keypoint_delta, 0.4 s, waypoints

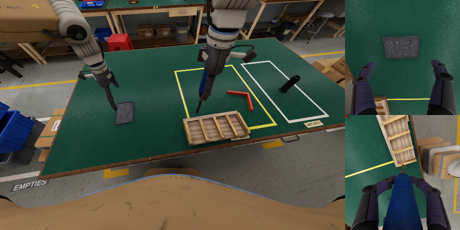R 102 272 267, 0 100 0, -18 -1 -98, 25, tips 0 -20 146, 0 22 146. L -271 415 377, 0 100 0, -19 0 98, 126, tips 0 74 146, 0 -74 146. Base. Head 0 57. Camera 555, 0 84 54, 100 0 0

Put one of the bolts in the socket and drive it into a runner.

R499538500498499486503500515t500527487i500460477 L499538500501500501501499501t500500500i500501500
